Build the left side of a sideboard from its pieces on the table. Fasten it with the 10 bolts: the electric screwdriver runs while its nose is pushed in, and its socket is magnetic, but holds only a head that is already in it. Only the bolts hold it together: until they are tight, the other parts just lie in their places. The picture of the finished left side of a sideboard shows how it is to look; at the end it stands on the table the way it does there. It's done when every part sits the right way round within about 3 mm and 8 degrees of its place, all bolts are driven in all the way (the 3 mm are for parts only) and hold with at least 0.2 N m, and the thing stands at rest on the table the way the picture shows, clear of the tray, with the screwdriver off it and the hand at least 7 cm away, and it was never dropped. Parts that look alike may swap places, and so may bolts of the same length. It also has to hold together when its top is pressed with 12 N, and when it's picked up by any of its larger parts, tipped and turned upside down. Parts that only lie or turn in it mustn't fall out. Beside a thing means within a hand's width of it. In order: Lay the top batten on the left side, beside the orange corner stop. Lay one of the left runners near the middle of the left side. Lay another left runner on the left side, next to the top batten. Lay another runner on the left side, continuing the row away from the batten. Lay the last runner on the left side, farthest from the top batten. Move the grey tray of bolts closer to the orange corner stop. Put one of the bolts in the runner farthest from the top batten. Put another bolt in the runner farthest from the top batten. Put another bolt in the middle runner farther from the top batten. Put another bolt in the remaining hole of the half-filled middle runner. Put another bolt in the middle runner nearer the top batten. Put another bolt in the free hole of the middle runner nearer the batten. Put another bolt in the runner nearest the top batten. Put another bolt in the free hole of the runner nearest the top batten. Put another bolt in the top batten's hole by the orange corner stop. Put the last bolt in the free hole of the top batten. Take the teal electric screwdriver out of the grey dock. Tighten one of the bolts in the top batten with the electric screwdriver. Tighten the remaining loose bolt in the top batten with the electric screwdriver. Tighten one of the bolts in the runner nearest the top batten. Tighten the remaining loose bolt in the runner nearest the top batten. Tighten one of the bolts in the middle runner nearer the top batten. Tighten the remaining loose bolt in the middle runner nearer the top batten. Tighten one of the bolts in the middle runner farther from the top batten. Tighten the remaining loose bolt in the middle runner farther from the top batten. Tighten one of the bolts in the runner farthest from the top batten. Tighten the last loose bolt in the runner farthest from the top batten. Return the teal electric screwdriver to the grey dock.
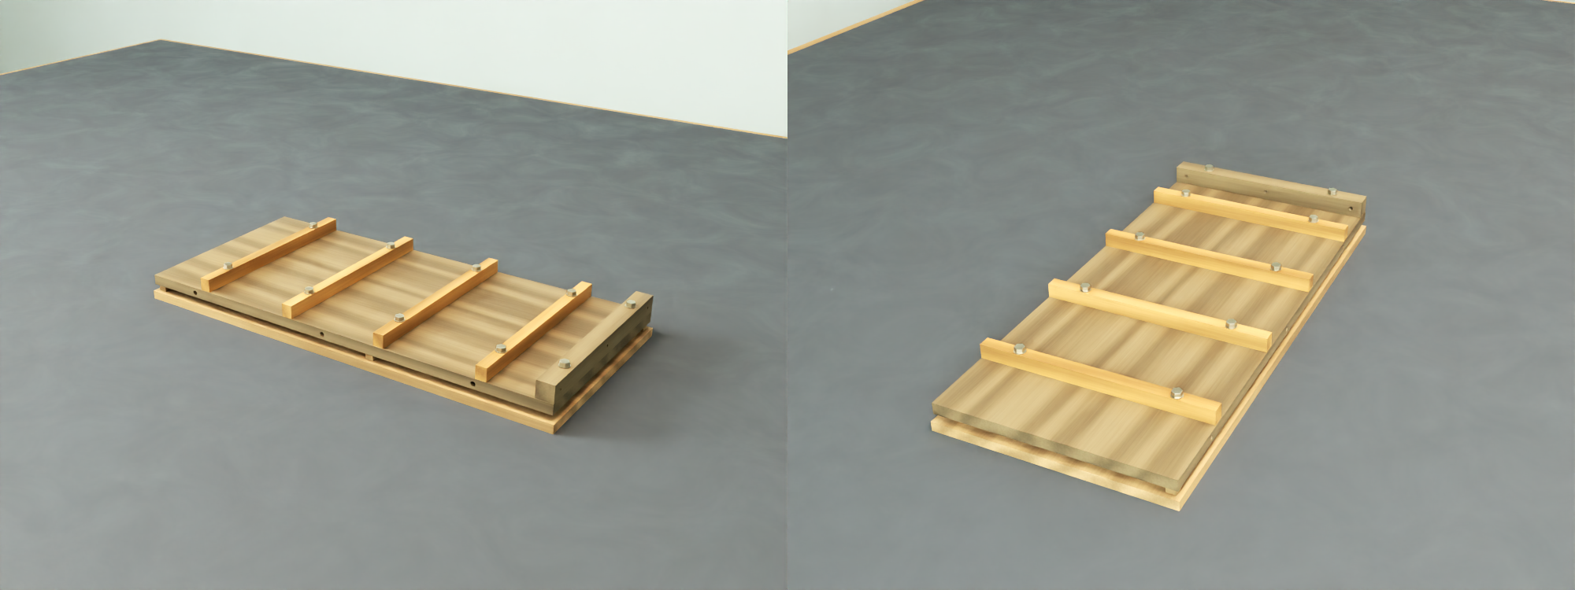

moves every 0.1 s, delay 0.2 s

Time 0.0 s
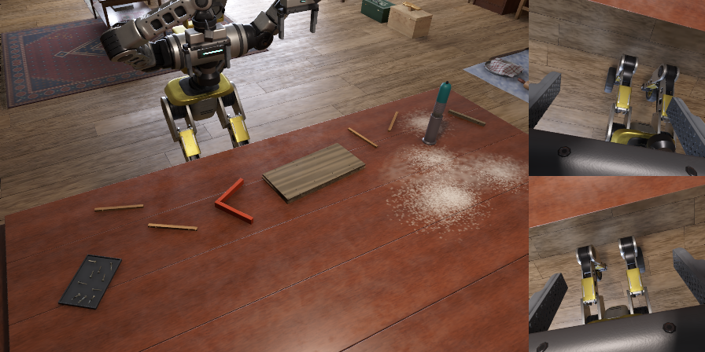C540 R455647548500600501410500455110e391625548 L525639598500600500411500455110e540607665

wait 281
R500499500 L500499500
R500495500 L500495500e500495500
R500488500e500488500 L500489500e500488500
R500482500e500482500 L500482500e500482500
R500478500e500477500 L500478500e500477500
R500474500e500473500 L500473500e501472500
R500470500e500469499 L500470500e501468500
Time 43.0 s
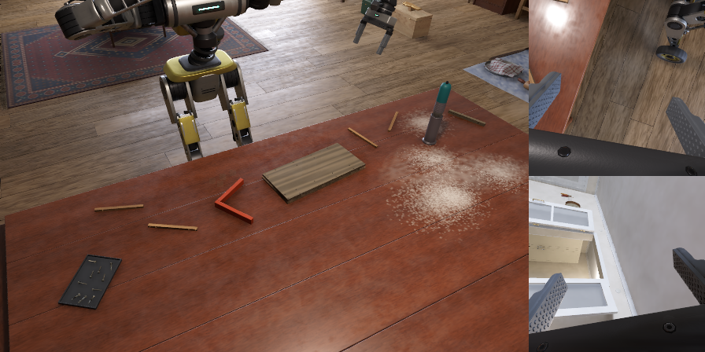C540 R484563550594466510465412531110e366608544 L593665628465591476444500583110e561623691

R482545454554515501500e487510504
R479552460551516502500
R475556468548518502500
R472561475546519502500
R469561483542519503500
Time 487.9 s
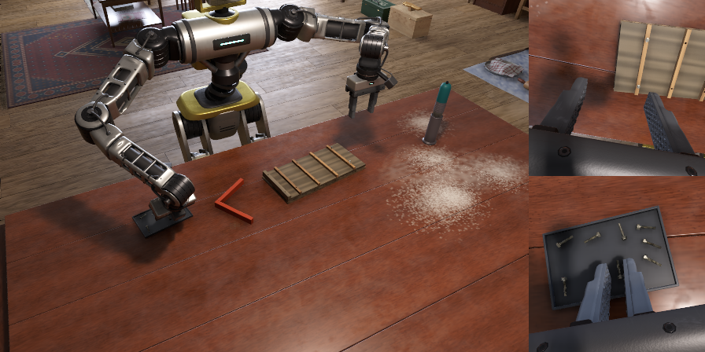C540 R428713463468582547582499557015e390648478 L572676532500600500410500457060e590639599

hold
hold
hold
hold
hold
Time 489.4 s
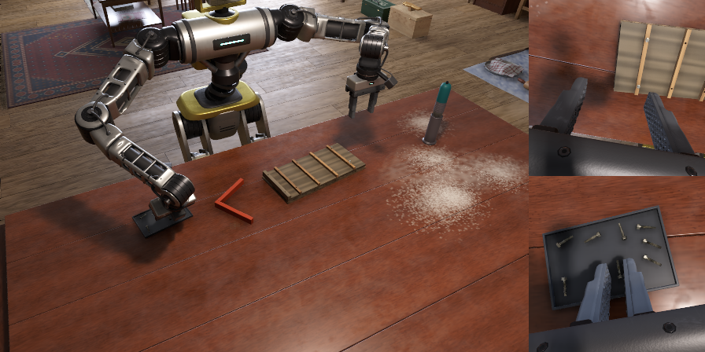C540 R428713463468582547582499557015e390648478 L572676532500600500410500457060e590639599

R500506500
hold
hold
R500502500500500500500
hold
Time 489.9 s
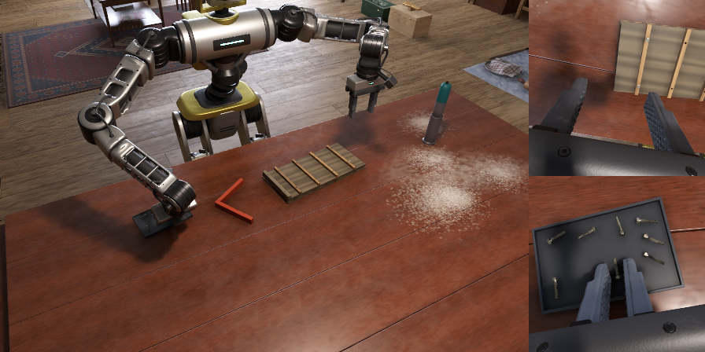C540 R428718463468582547582499557015e392648477 L572676532500600500410500457060e590639599

hold
hold
hold
hold
hold
hold
hold
hold
hold
hold
hold
hold
hold
hold
hold
hold
hold
hold
R500502500500500500485
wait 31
R500499501
R501495501
R504489502499504501500
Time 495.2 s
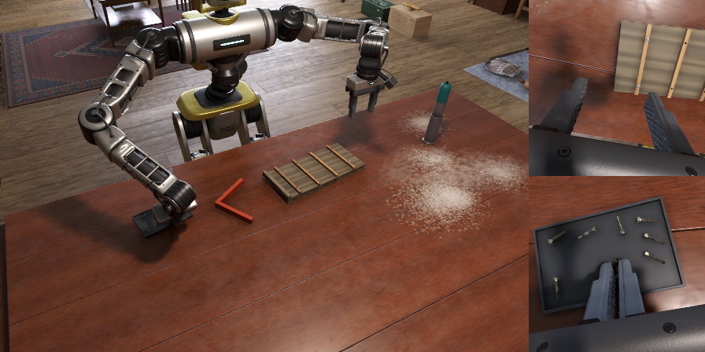C540 R428718463467582548582500557006e392648477 L572676532500600500410500457060e590639599

R509484504497510503500
R517483506495518505500
R525483508493525507500
R532486511492531510500
R536488512492535511500
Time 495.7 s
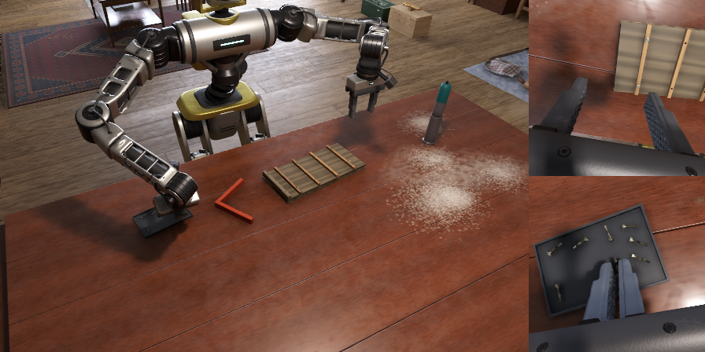C540 R433712464471583548590505544006e391646477 L572676532500600500410500457060e590639599

R537491513493538512500e510498496
R536492514494539512500
R535493513495538512500
R535493513496538513500
R535493513498539513500
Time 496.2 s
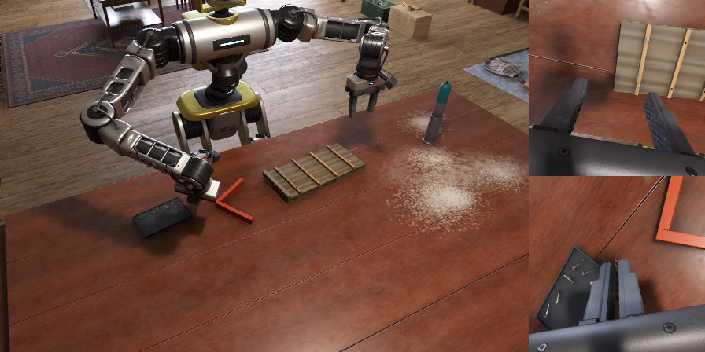C540 R453705472488585551592529473006e396646475 L572676532500600500410501457060e590639599

R536493514499539512500
R536494514500539512500e511499497
R537495514502539513500
R537495513503539513500
R538496514504538512500
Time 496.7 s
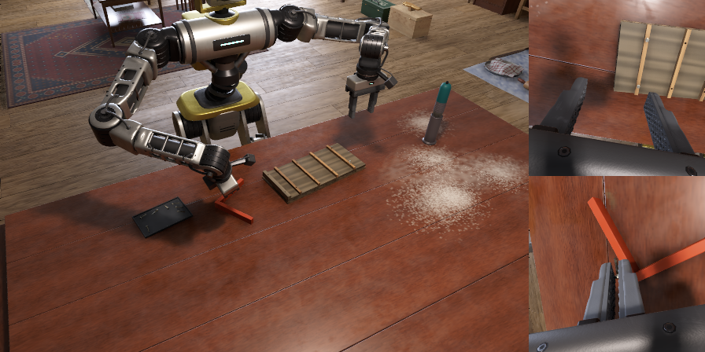C540 R471702478503586552549544424006e401646474 L572676532500600500410501457060e590639599

R537497514506538512500
R536497513507538513500e515500498
R536498512508538513500
R537499512509538512500
R537500513511537512500
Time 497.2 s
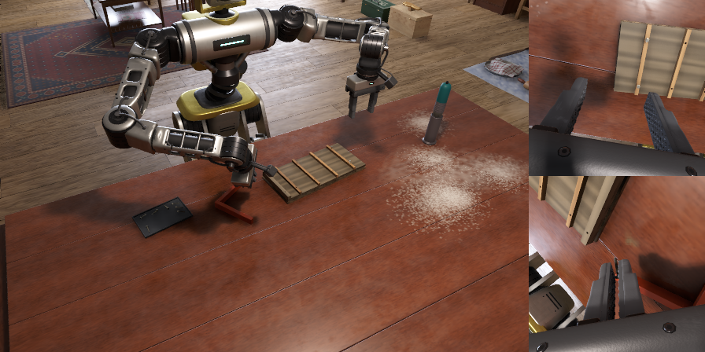C540 R491700486519583552477555420006e410647472 L572676532500600500410501457060e590639599

R536500512512537512500
R536499511513537512500e517500501
R535499511514536511500
R535499512515536511500
R535501514517535511500
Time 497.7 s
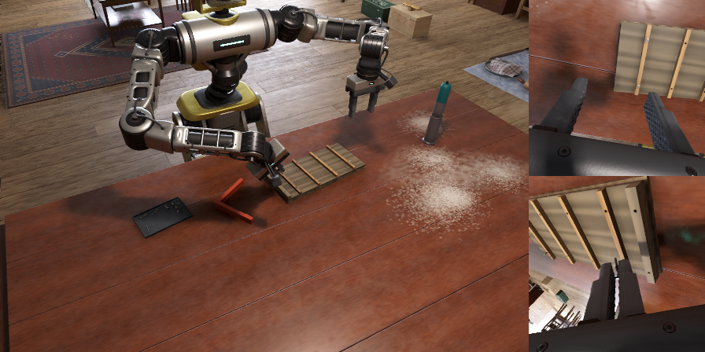C540 R511700492535579550423555468006e420648473 L572676532500600500410500457060e590639599

R536501513518535511500
R536502512519534510500e521502504
R536504511521534510500
R536505511521533510500
R532508511520529509500
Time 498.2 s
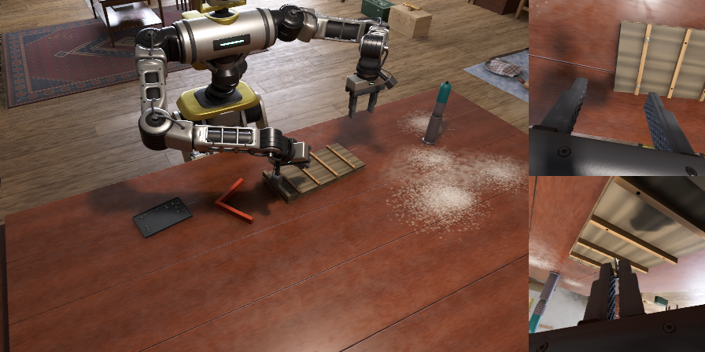C540 R530700499551573546415535538006e431650475 L572676532500600500410501457060e590639599

R527510510517525507500
R519512507513518505500
R511513504508511503500
R505511503504505501500
R502507501501502500500
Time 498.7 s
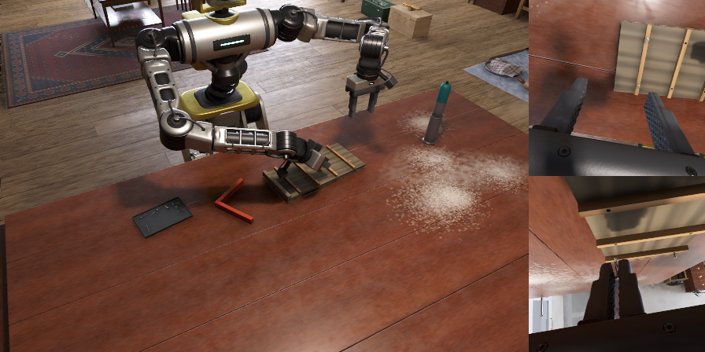C540 R546705505562566542443501582006e442655480 L572676532500600500410501457060e590639599

R500504500
hold
hold
hold
hold
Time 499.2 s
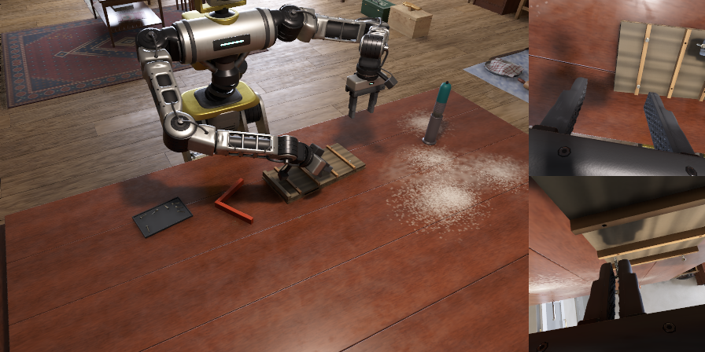C540 R547708505563566541446500584006e442656480 L572676532500600500410500457060e590639599

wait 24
R501500501
R504502504
R510504508500500501500e510506507
R510505509
R506503505
hold
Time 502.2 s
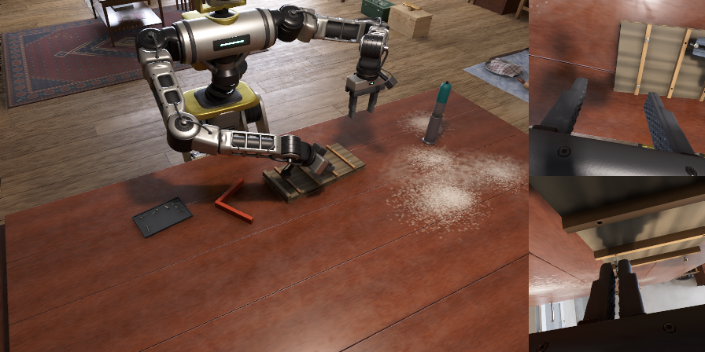C540 R550709507563566541446499584006e444658482 L572676532500600500410501457060e590639599

hold
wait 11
R500502500 L500502500
R500505500e500507502 L500505500
R500506501 L500507500e500507500
R500506500 L500506500
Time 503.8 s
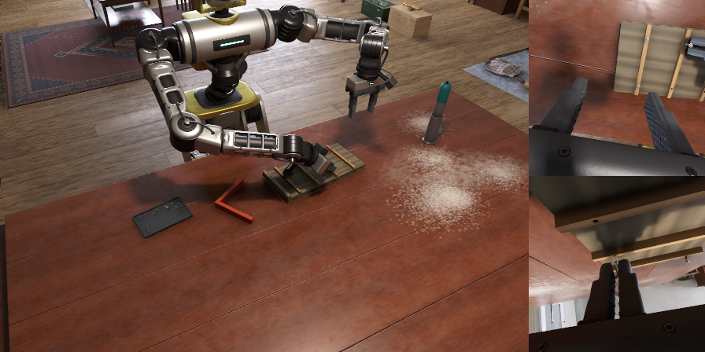C540 R551710508563566541446499584006e446660483 L572677532500600500410500457060e590640599

R500503500 L500503500
hold
hold
hold
hold
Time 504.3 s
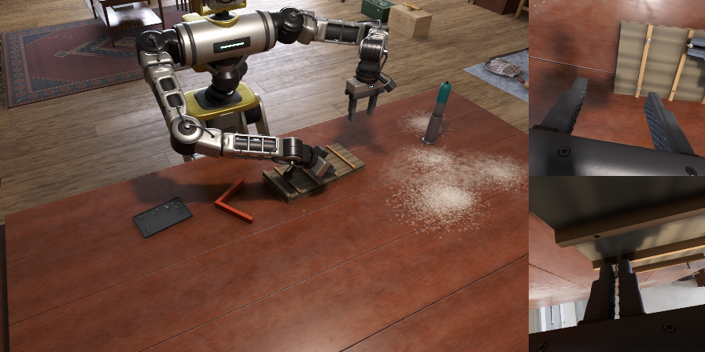C540 R551712508563566541446499584006e445661483 L572679532500600500410500457060e590641600

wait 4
R500500500500500500514
R500500500500500500505
hold
hold
hold
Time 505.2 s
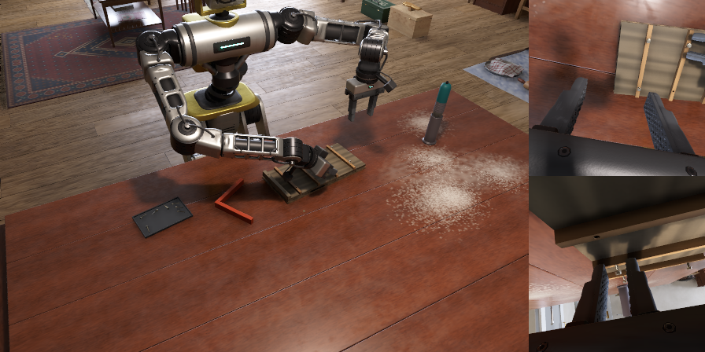C540 R551712508563566541446499584011e446661483 L572679532500600500410500457060e590641600

hold
hold
hold
hold
hold
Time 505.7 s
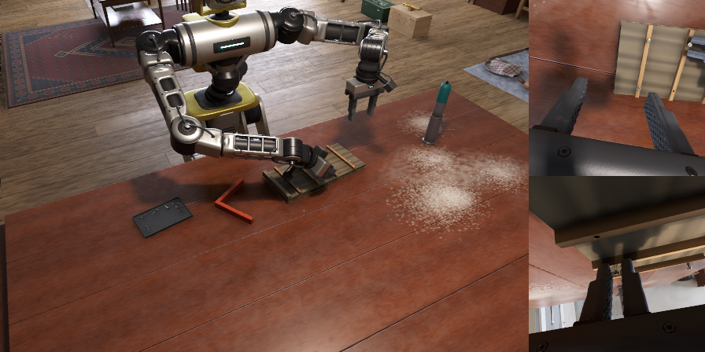C540 R551712508563566541446499584011e446661483 L572679532500600500410500457060e590641600

hold
hold
hold
hold
hold
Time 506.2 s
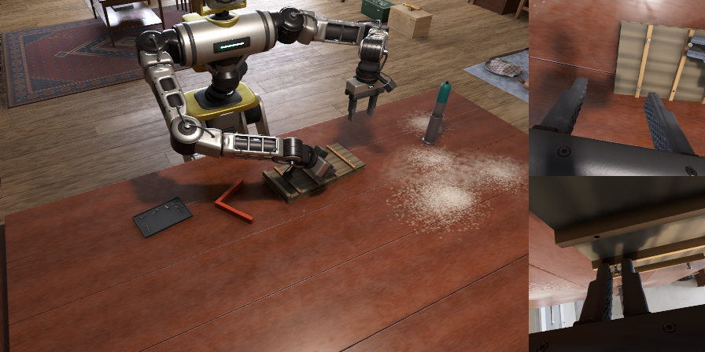C540 R551712508563566541446499584011e446661483 L572679532500600500410500457060e590641600

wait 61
R500498499
R498494498
R492490497499500501500
R485488496497500503500
R475487492494499506500
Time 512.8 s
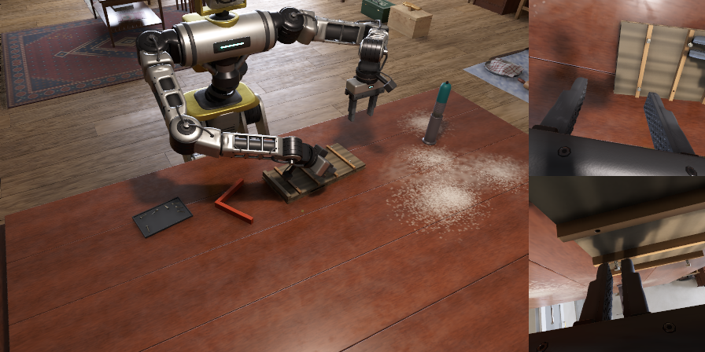C540 R550710508563566541446499584011e445661483 L572679532500600500410500457060e590641600

R465487488492498508500
R457489487491498509500
R453491488490497510504e473471484
R451493487489497512500
R451495486489497512500
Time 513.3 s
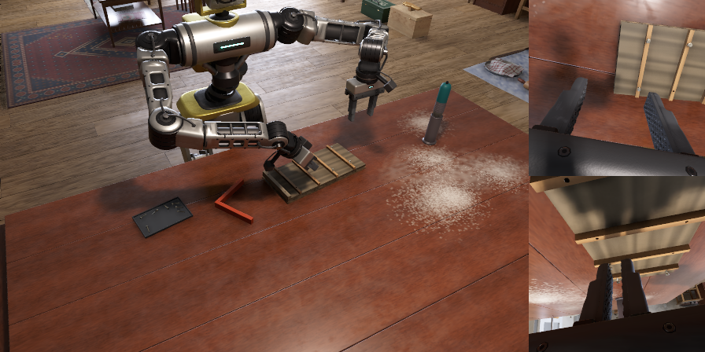C540 R532704502553579532444503583011e435650475 L572679532500600500410500457060e590641600

R450497485489497512500
R449497484489496513500
R449498484489496513500e477477497
R450499485489496513500 Le500502500
R449501485489496513500
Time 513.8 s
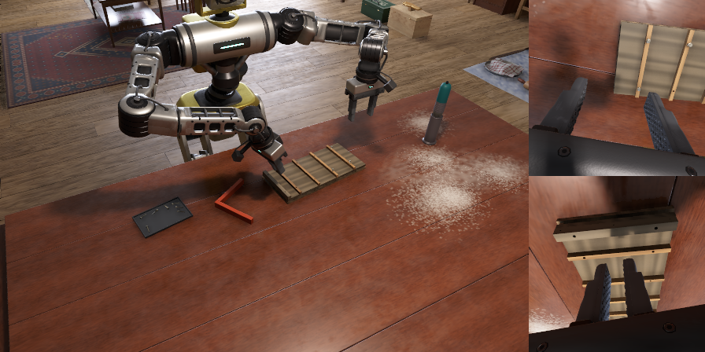C540 R506701494532593517438508578015e420637470 L572679532500600500410500457060e590642599

R448501485490497514500e477484501
R449499485490497514500 Le500499500
R449500485490496514500
R449502485490496514500e478490504
R449502485490496514500
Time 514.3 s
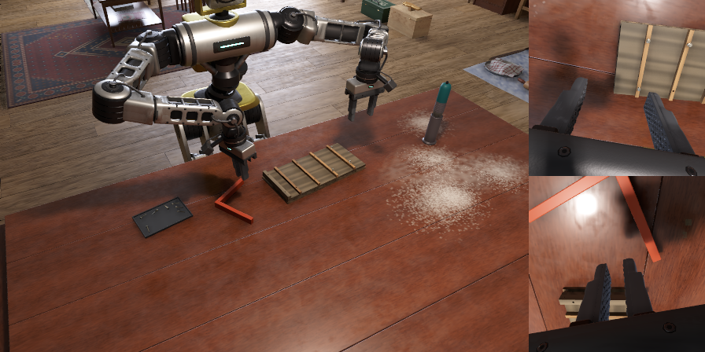C540 R478701486509600499431507572015e407627470 L572679532500600500410500457060e590641599

R448504485491496514500
R448504485491496514500e479494506
R449506485491496514500
R450507485491497515500
R450510485492497515500e477512509
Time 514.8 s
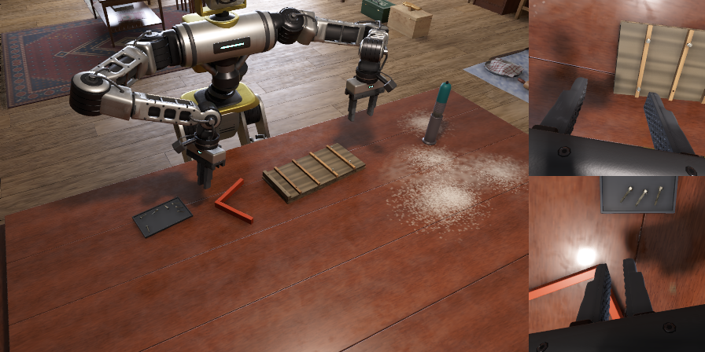C540 R451703478485597481425502566015e395624473 L572678532500600500410500457060e590642599

R451510486492497514500 Le500503499
R454510488493497513500e476517511
R459511489493498512500 Le500496501
R468513492495498510500e485516508
R479511494496498506500 Le500498501
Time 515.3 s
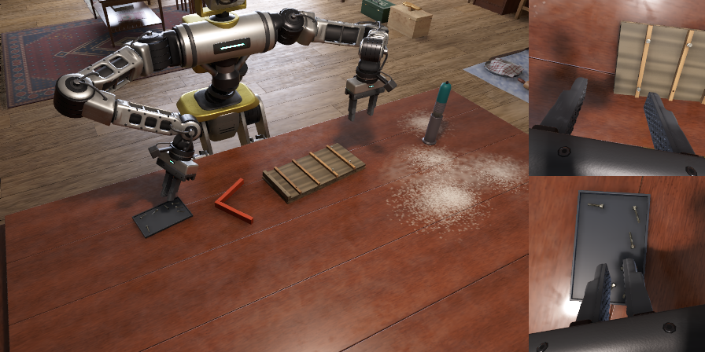C540 R424708471463587466422491562015e382628478 L572679532500600500410500457060e590642599

R489510497498500503500e494512504
R497506498 Le500497501
R499504499500500501500e500505501
Le500497501
R500501501
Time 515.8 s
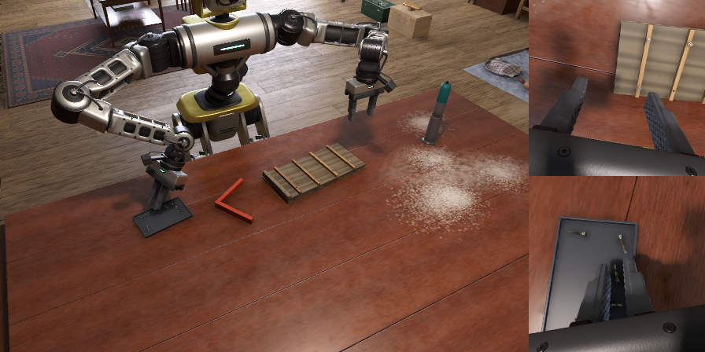C540 R417713468457581461422488562015e378634480 L572678532500600500410500457060e590641599

hold
hold
hold
hold
hold
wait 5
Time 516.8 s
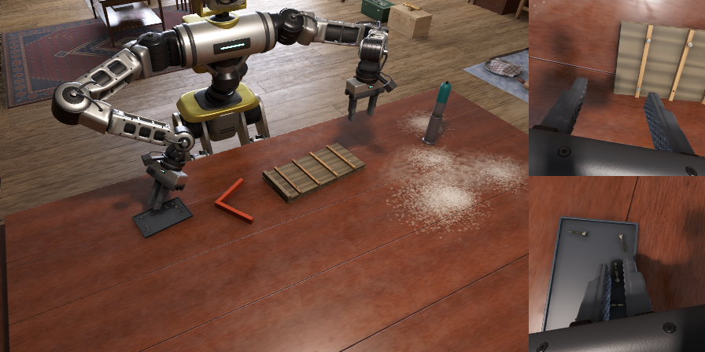C540 R417713469457581461422488562015e377635481 L572679532500600500410500457060e590642599

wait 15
R500503500
R501508500
R501513500e502510500
R501512500
hold
R500502501
hold
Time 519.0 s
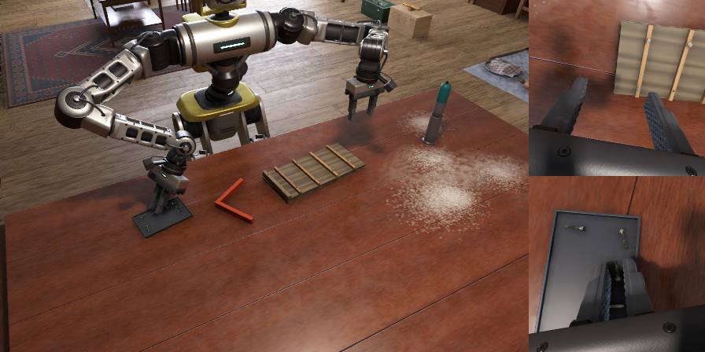C540 R417718469456581462422488562015e378638481 L572679532500600500410500457060e590641599

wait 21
R500502501501500500485
hold
R500502500
hold
hold
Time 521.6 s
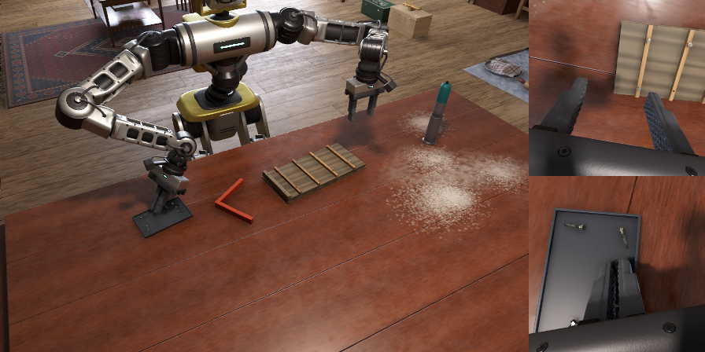C540 R417718469456581461423488562006e379638480 L572679532500600500410500457060e590641599

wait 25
R500500500
R500497500
R504491502501500499500
R510485505502500497500
R518483509504501495500
R527483514506501492500
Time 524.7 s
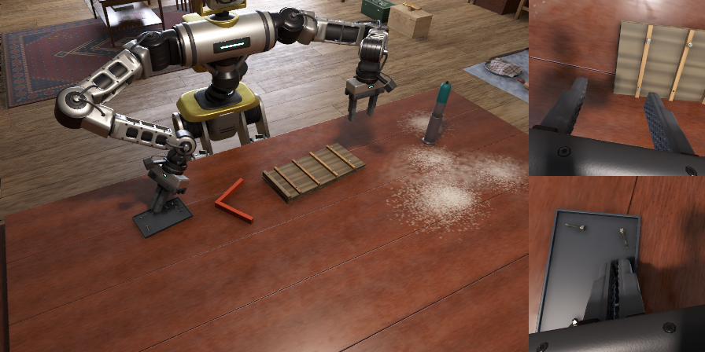C540 R418715469457582462422488562006e378637481 L572679532500600500410501457060e590641599

R537484518508502490500
R544486520510502488500
R547489521511502487500e520497489
R547491522511502486500
R547491523511503486500
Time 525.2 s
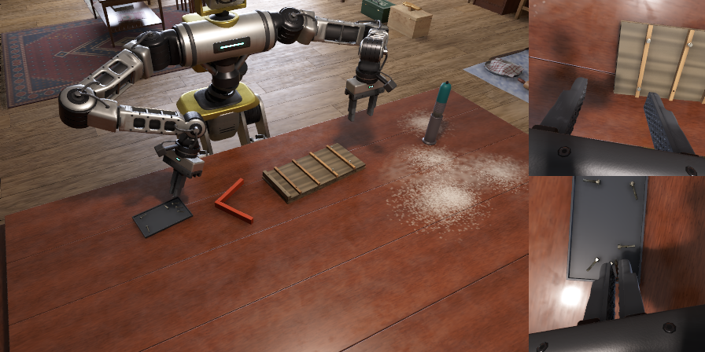C540 R437707478472593476422493563006e386635476 L572679532500600500410501457060e590642599

R549492523511503486500
R550494523512503486500e524503493
R549495523512502486500
R549496523512502486500
R549497523512503487500
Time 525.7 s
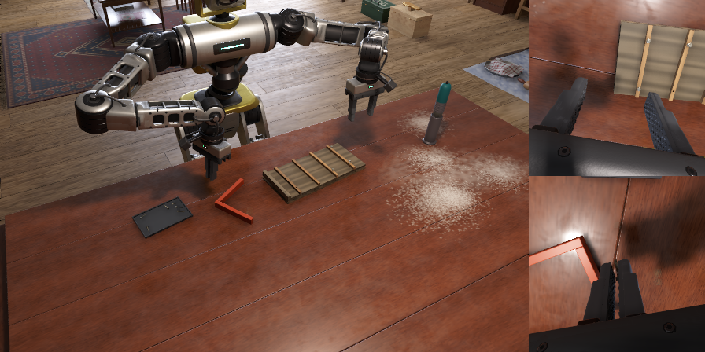C540 R460702489493600495425499566006e395636473 L572679532500600500410500457060e590642599

R549497523512503487500
R548498523512502486500e522513498
R548499523512502486500
R549499521512503487500
R550500522513503487500
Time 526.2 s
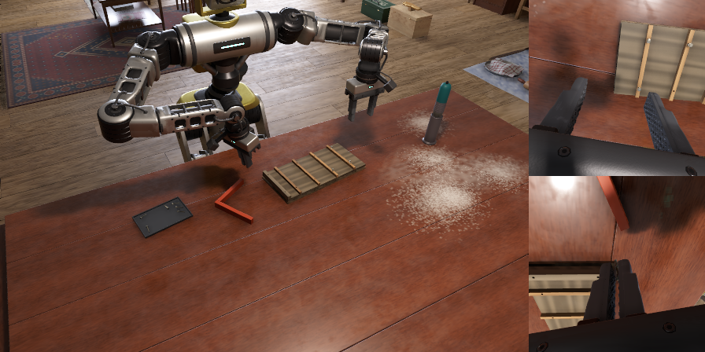C540 R489701503521596519428502569006e411644471 L572679532500600500410501457060e590643599

R549502523513502487500
R549504524512502487500e525521509
R550506524512503487500
R547508522512503488500
R541511519511502489500
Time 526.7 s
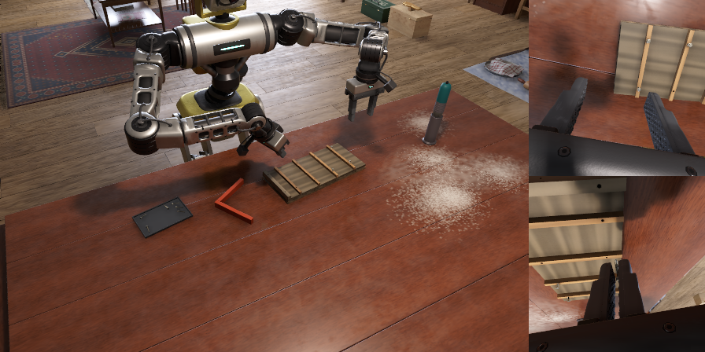C540 R514701515541583537431501573006e422654473 L572679532500600500410500457060e590642599

R532512515508501491500
R522513510505501494500
R512512505503501496500
R504510502
R500506500
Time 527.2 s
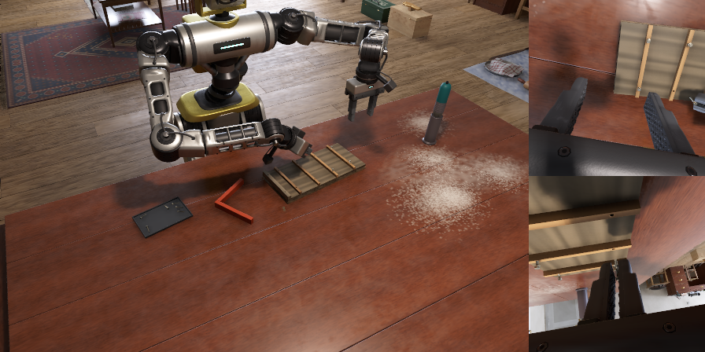C540 R534706524556567550434500575006e433667482 L572679532500600500410501457060e590642599

R500503500
hold
hold
hold
hold
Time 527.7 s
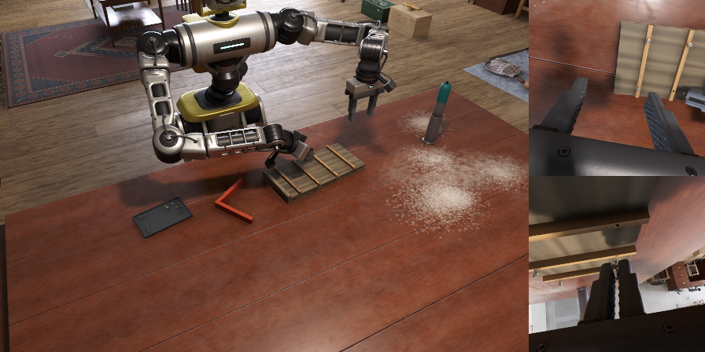C540 R535708525557566550434500575006e433668483 L572679532500600500410500457060e590642599

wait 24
R503501503501500501500
R508503507e510506506
R509504508501500502500
R505502505
hold
R500500500
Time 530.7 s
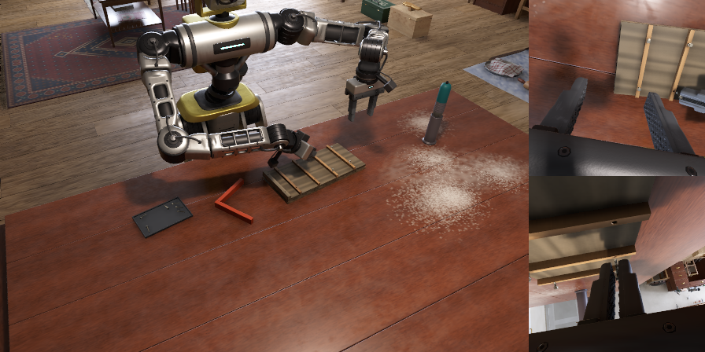C540 R537710527555566551434498575006e436670484 L572679532500600500410501457060e590642599

hold
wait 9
R500501500e499504502 L500501500
R500504500 L500503500
R500506500 L500506500e500506500
R500507500 L500507500
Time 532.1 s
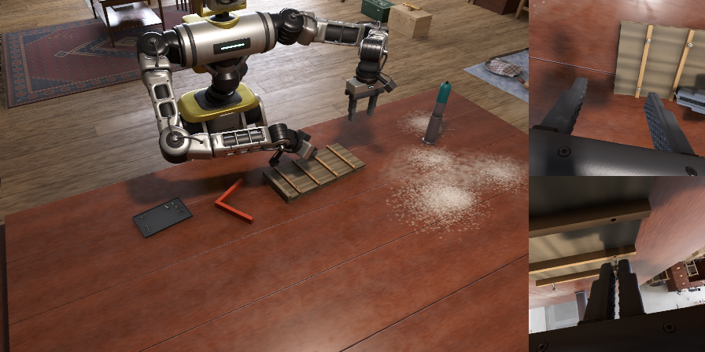C540 R538710527555566551434497575006e437670485 L572679532500600500410500457060e590642599

R500506500 L500506500e500507500
L500503500
hold
hold
hold
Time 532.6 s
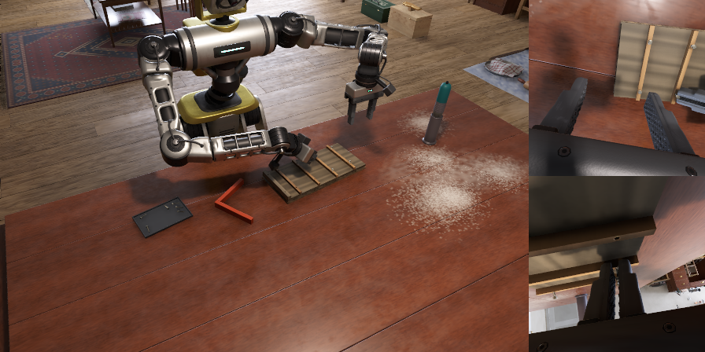C540 R538713527555566551434497575006e437673485 L572682532500600500410500457060e590645599

hold
hold
hold
hold
hold
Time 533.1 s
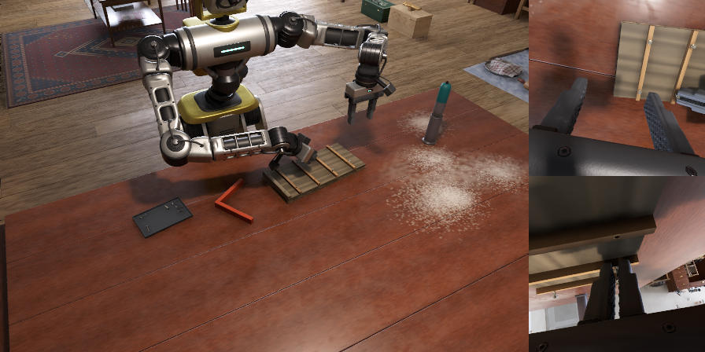C540 R538713527555566551434497575006e437673485 L572682532500600500410500457060e590645599

R500500500500500500515
R500500500500500500505
hold
hold
hold
hold
